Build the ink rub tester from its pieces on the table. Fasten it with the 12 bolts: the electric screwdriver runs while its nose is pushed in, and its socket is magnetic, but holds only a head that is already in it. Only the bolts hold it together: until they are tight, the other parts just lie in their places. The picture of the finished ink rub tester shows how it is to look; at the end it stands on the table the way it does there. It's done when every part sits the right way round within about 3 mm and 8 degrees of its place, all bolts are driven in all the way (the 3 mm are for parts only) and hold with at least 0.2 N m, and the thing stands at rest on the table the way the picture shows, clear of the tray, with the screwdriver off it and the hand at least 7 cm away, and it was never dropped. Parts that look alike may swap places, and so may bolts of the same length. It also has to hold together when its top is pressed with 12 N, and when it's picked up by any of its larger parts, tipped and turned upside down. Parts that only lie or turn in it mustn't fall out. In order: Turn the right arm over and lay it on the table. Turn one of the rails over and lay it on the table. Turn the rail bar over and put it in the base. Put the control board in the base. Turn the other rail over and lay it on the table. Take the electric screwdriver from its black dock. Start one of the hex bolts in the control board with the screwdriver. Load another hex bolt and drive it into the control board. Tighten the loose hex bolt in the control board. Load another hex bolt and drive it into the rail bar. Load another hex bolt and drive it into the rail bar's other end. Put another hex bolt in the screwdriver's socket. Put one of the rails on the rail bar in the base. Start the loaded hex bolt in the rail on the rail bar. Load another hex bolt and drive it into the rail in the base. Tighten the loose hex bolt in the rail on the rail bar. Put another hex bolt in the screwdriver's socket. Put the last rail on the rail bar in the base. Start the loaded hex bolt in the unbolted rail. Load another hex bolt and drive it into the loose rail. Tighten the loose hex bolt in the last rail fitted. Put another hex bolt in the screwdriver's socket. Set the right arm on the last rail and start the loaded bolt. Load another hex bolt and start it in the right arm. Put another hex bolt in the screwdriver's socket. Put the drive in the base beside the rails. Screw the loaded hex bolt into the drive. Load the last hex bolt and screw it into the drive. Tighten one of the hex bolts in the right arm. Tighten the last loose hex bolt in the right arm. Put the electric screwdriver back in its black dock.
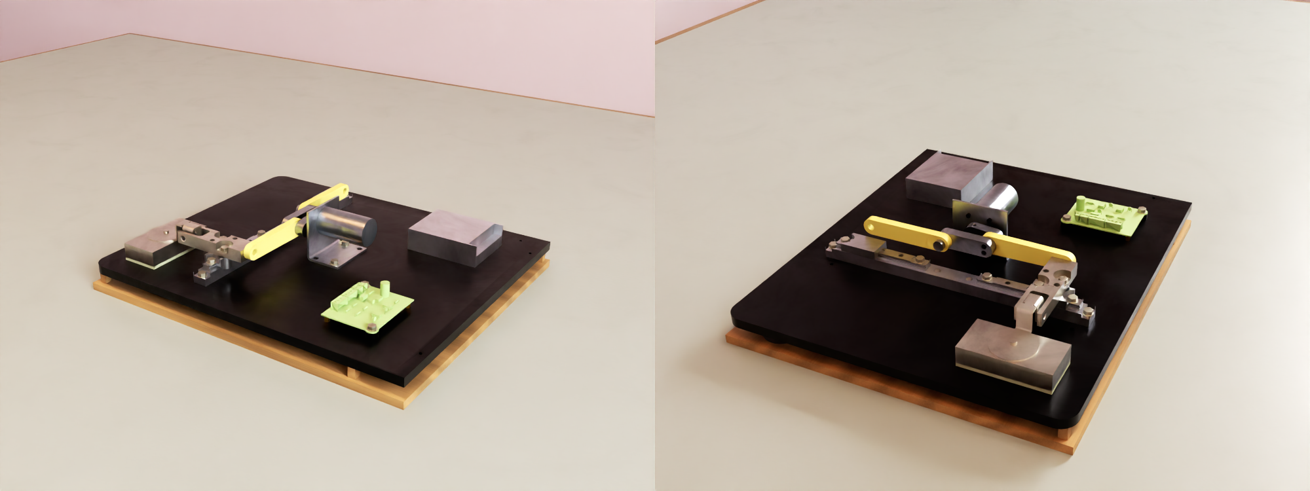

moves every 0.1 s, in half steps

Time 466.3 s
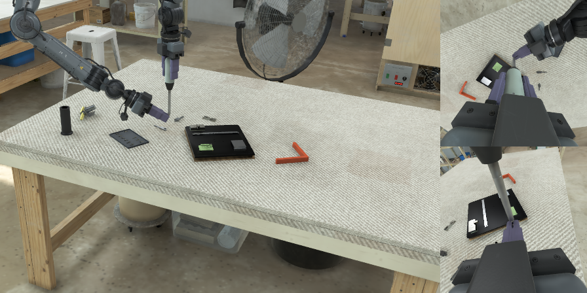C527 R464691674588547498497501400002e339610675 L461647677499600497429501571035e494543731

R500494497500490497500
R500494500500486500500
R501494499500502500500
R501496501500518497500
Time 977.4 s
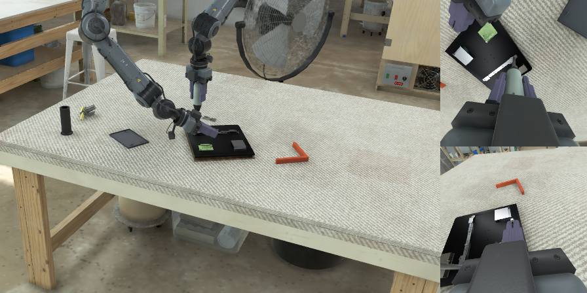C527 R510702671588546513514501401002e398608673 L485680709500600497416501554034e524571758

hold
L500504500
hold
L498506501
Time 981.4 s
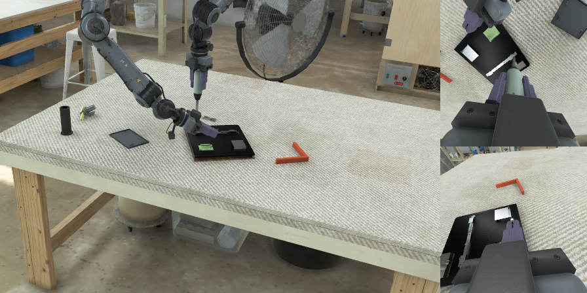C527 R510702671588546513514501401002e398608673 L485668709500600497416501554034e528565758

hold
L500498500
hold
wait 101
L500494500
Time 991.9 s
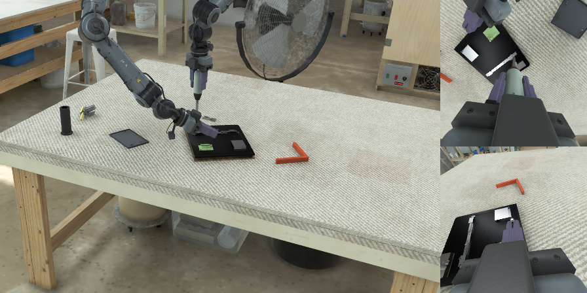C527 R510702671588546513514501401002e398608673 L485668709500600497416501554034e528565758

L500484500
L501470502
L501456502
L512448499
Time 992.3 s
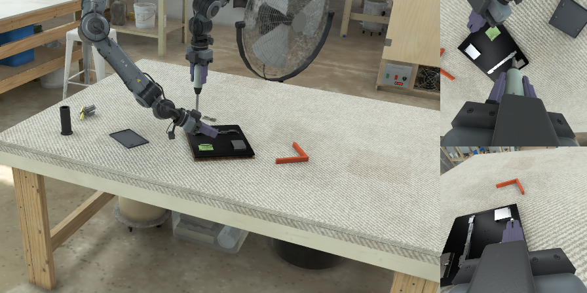C527 R510702671588546513514501401002e398608673 L485661709500600497416502554034e530562759

L531450495
R504500505 L553458491
R508500514 L574466486e526464516
R512498531 L584472484
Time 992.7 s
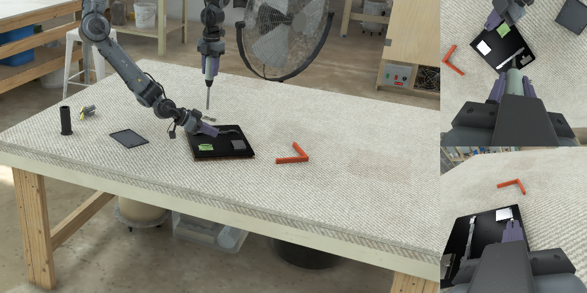C527 R511702674588546513514501401002e398608673 L498652707500600497416501555034e536555762

R521498549 L589472483502500499500
R529498571 L581474486
R536498587 L572478487
R536500590e522516534 L556484492
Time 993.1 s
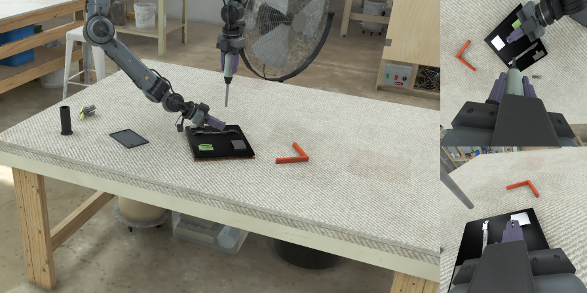C527 R517702690588546513514501401002e400611679 L515648704500600498416501555034e540549765

R530500579 L539488492
R523498560 L521490492
R516498543
R509498523
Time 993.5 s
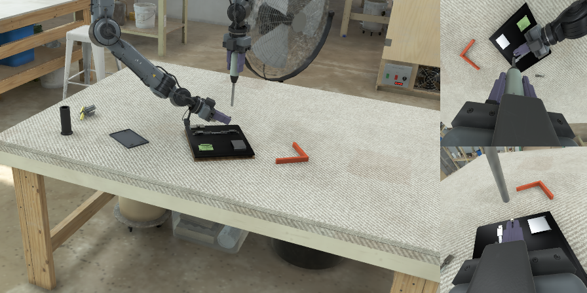C527 R522702702588546513514501401002e404614685 L519646703500600498416501555034e540548766

R505500506 L500500500
hold
hold
hold
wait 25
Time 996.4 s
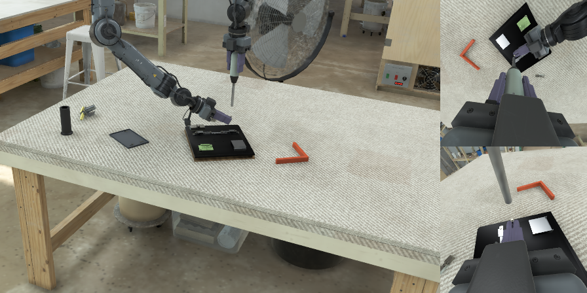C527 R522702702588546513514501401002e404614686 L519647703500600498416501555034e540548766

R500494500
R500486497500504500500
R499474496500510500500
R498460494500516500500
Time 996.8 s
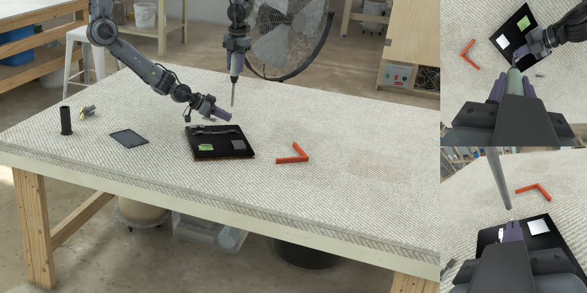C527 R522697702588546508509501400002e402614685 L519647703500600498416501555034e540548766

R498458497500516500500
R500468497500514500500
R502482499
R504490502
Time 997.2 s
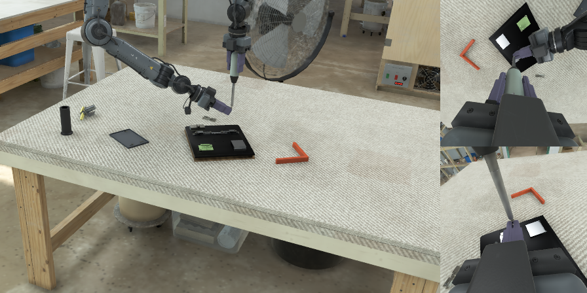C527 R522691701589546501501501400002e397614686 L519647703500600498416501555034e540548766

R503494500499502498500
R501498502
R498500504500500500500
R497498500
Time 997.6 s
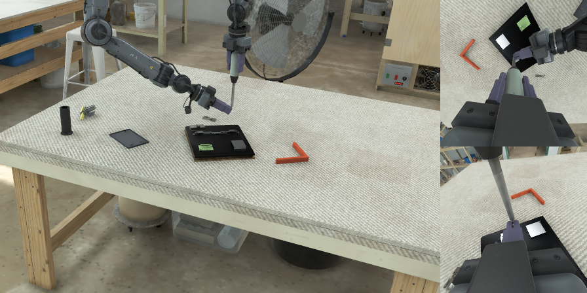C527 R522691702589546500500501400002e396614687 L519647703500600498416501555034e540548766

R498498497
R501500494
R503498498500494500500
R502498499500486500500
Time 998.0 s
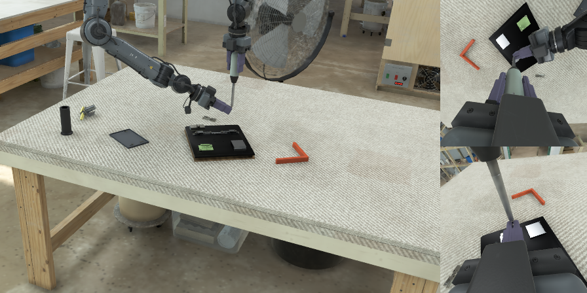C527 R522691701589546503503501400002e396614685 L519647703500600498416501555034e540548766

R500498500
R500498500500508500500
R500498503500522500500
R500498503500526500500
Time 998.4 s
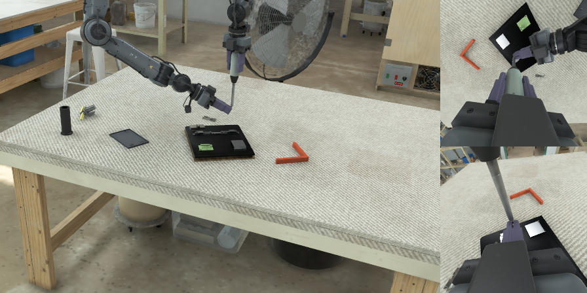C527 R522691701588547497496501400002e396614687 L519646703500600498416501555034e540548766

hold
R502496499499498498500
R502496496499490498500
R502498499502492499500
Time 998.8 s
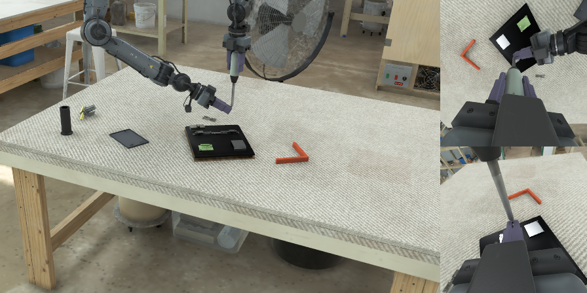C527 R522690701589546497496501400002e396615688 L519646703500600497416502555034e541548766

R501498502
hold
hold
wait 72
R500498500499500498514
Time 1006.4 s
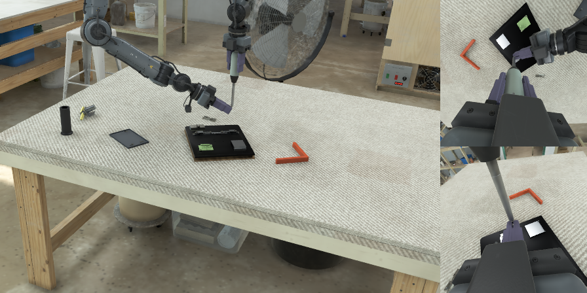C527 R522690701589546498497501400002e396614688 L519646703500600497416502555034e540548766

R500500500499500498509
hold
hold
hold
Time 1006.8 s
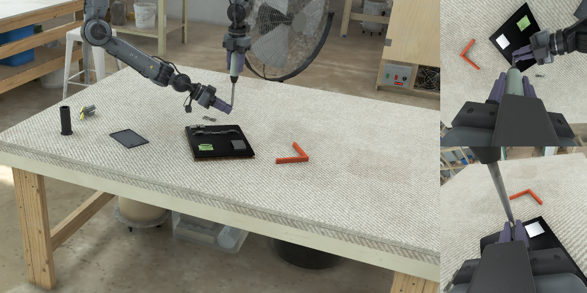C527 R522690701589546498497501400014e396615688 L519647703500600498416501555034e540548766

hold
hold
R497502500
R490504500
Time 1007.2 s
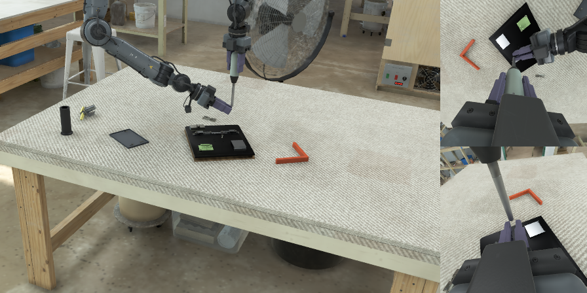C527 R522690701589546498497501400011e396615688 L519647703500600498416501555034e540548766

R482510498
R473516500
R476516500 L504498505
R484512502 L509498513
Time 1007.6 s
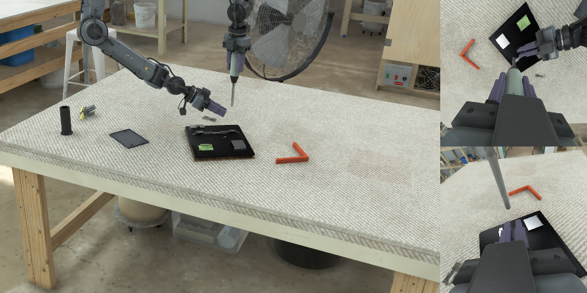C527 R516693701589546498497501400011e393614688 L519647704500600498416501555034e541548766

R493506500 L523500528
L533502545e528490542
R500500500 L542502561
L551498571
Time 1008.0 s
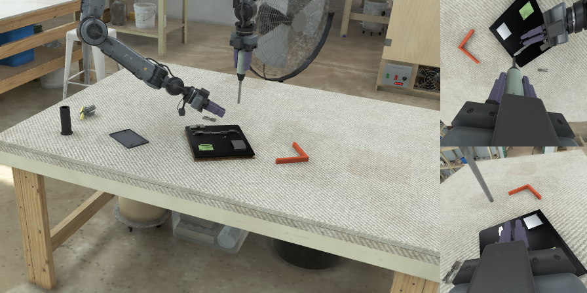C527 R516694701589546498497501400011e392614688 L527647715500600497416502555034e546547775

L556500581
L555502583
L555504583e527488582
R500500500 L559502581
